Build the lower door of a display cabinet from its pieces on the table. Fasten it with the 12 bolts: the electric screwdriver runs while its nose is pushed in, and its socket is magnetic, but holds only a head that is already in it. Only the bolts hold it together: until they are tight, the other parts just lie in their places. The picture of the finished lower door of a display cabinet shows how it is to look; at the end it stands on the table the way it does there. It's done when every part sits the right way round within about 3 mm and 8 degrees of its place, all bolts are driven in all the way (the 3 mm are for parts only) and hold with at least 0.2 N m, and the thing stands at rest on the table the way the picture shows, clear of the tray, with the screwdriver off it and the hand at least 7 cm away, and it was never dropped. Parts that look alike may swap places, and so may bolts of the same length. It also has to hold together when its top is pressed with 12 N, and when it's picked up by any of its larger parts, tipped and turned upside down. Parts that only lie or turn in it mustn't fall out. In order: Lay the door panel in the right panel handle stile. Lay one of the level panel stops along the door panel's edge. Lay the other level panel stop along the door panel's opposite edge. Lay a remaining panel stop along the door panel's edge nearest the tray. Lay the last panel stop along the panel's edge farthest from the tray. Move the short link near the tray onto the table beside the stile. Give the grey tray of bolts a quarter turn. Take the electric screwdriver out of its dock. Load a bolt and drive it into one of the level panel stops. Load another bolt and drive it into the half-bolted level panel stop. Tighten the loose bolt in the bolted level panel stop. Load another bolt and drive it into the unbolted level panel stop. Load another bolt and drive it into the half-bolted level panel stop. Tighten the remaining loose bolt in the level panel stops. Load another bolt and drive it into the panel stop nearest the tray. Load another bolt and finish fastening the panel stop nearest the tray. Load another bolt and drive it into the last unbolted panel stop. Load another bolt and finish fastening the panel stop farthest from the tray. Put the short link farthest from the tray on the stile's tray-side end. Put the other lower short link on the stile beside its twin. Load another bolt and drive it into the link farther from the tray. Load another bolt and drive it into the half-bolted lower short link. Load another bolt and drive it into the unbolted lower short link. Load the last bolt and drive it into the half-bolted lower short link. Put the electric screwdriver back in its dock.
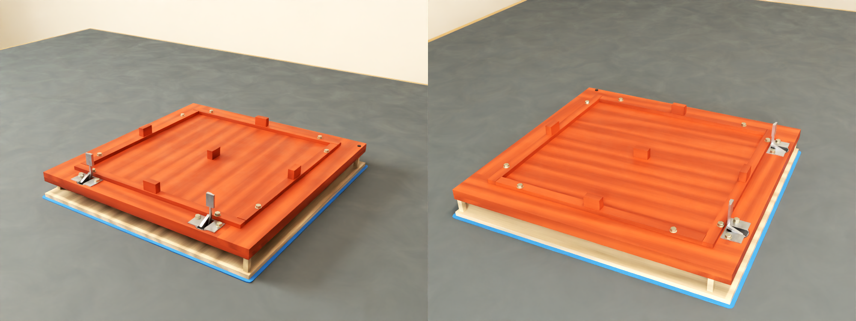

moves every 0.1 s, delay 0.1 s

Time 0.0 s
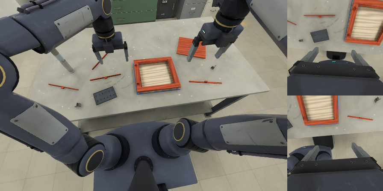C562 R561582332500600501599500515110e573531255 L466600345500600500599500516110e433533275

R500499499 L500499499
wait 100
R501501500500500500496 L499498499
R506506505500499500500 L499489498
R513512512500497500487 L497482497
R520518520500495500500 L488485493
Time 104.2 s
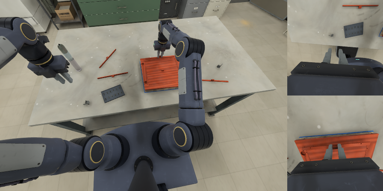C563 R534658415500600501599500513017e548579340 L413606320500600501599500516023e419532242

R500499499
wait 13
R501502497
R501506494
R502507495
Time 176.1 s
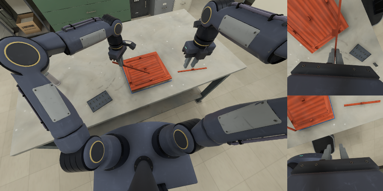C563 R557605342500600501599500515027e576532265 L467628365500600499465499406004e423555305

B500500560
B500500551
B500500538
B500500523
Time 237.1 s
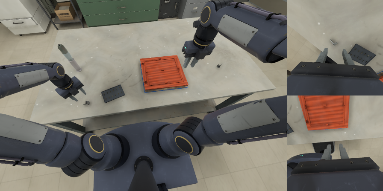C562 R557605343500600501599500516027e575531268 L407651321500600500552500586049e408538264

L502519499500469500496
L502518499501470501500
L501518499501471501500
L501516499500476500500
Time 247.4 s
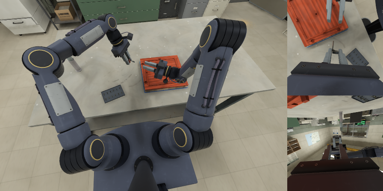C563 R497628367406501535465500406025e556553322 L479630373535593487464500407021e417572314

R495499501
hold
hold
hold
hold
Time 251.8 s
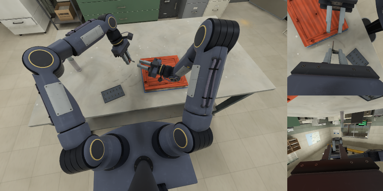C563 R490628370407501537463502407025e552553323 L479630373534593487464500407021e417572314

R483499506
R485499505500501500500
R490499503
hold
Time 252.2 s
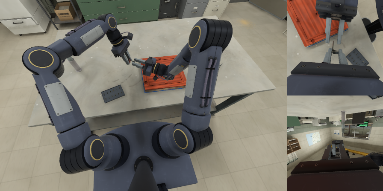C563 R484628373408502538462502408025e549554324 L479630373534593487464500407021e417572314

hold
R500500499500500500475
R500500499
hold
hold
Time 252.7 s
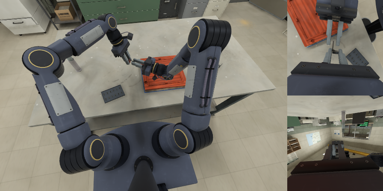C563 R484628373408502538462502408004e549554324 L479630373534593487464500407021e417572314

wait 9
L500500499500500500519
hold
hold
hold
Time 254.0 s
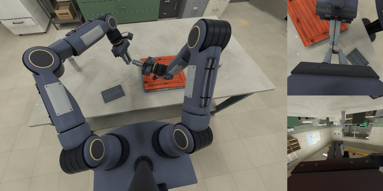C563 R484628373408502538462502408002e549554324 L479630373534593486464500407035e417572314

hold
hold
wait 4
L499495499
L495485500
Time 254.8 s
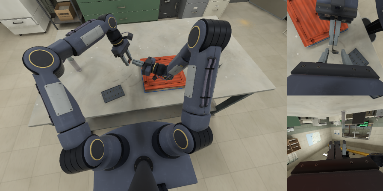C563 R484628373408502538462502408002e549554324 L478629373534593487464500407040e417571314

R500499499500500498500 L490477500499498501500
R498499499497500492500 L485472497498495502500
R496499500494500485500e492478478 L479473491497489503500
R495499500491500478500 L472481481495479506500e483482478
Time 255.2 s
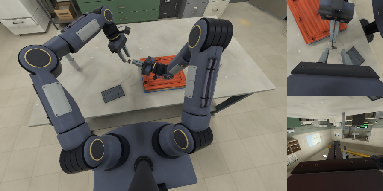C563 R483628373408510538462502407002e548549319 L474620372533593487469497405040e416566310

R494499500489500474500 L467489472493472509500
R496498501488500472500 L468493469492470509500
R497498501488500471500 L468493469493469508500
R498498501489500472500e471487474 L468493471494469508500
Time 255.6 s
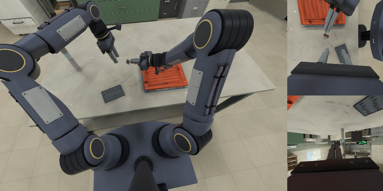C563 R481628373419550532464501407002e543538304 L460615361527596490512486402040e408555295

R498497501489500473500 L469492471494470508500
R498497501488501472500 L469492470495470508500
R500497500488501470500 L467492469495468508500
R501497499488501470500 L468493469496468508500
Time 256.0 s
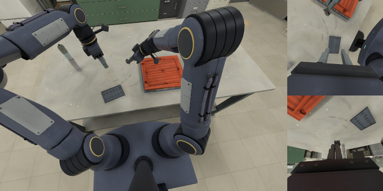C563 R480626374447582521464501407002e523538296 L446612348519598493557484419040e406544278

R501496499488501471500 L469493470497469507500
R501496498488500473500 L468493470497469507500
R501496498490500477500 L467492470498468507500
R501497499492500483500 L468492469499468507500
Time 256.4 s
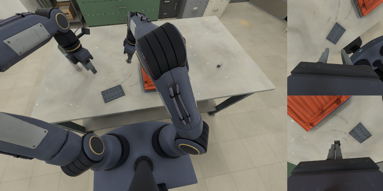C562 R480624374486599505464500407002e505548298 L432609336511599496589489456040e410537260

R501498498495500489500 L470492470499469506500
L471492473500470506500
R501499499 L475493477500475505500
R501499499500500500500 L481495481500481504500
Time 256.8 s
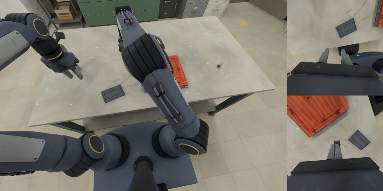C562 R480623374500600499464499407002e502551300 L417606323502600500600498505040e417532246

L489497488500488503500
L495498494500494501500
hold
hold
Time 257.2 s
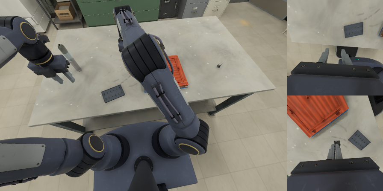C562 R480623374500600499464499407002e501552300 L414605319500600500599500517040e418532243

hold
hold
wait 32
R502503496
R503511490e495498492
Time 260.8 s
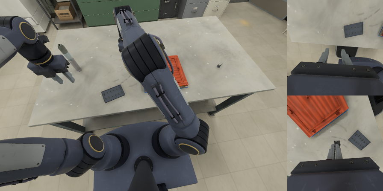C562 R480623374500600499464499407002e501551300 L414605319500600500599500516040e418532243

R504520482
R505528474
R505533470
R506536468
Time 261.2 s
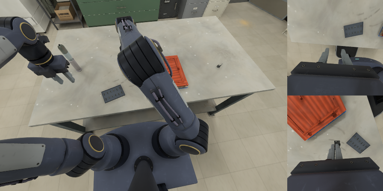C562 R481636364500600499464499407002e499549293 L414606319500600500599500516040e418532243

R505534473
R504529482
R503527489
R502525493
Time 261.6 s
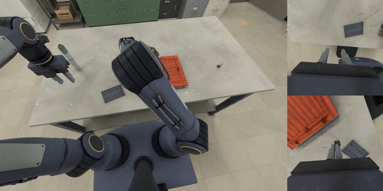C562 R483650356500600499464499407002e497550291 L414606320500600500599500516040e418532243

R502525495
R502525497
R501524499
R501520500
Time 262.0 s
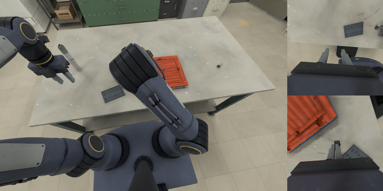C562 R483660354500600499464499407002e494554294 L414606320500600500599500516040e418532243

R501513500
R501506499
hold
R501499499
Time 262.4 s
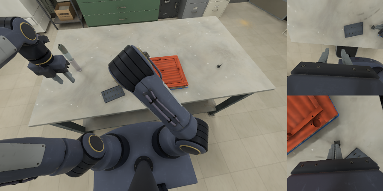C562 R483665354500600499464500407002e493556296 L414606320500600500599500516040e418532243

hold
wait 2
R501501499
R501503499
R501505500
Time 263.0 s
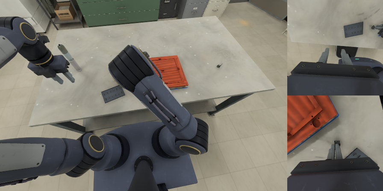C562 R483666354500600499464499407002e493556296 L414606320500600500599500516040e418532243

R501504500
R501504500
R501499499
hold
hold
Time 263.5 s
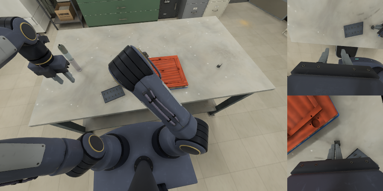C562 R483666354500600499464499407002e493556296 L414606320500600500599500516040e418532243

hold
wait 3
R501499500500500500517
hold
hold
